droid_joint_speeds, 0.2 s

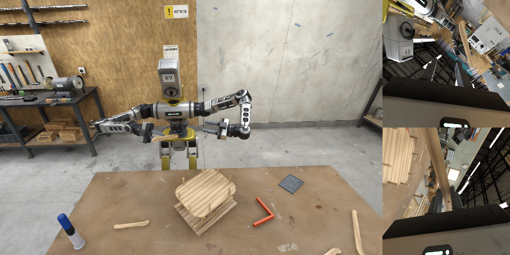R joints 83 56 -71 122 -92 17 69, 460 -29 413, 45 89 -7, -38 26 89, 20. L joints -37 126 21 91 32 93 -84, 389 212 433, -26 -96 5, 86 -26 -44, 44. Torso joints 385. Base. Camera 1263 162 944, -86 -3 -51, -1 100 -4

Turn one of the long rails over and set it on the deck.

[0.06, -0.15, 0.10, -0.04, 0.01, -0.11, -0.12, 1.00, -0.67, 0.71, 0.41, -0.40, 0.51, 0.09, 0.78, 0.60, -0.019, 0.000, 0.000, 0.00]
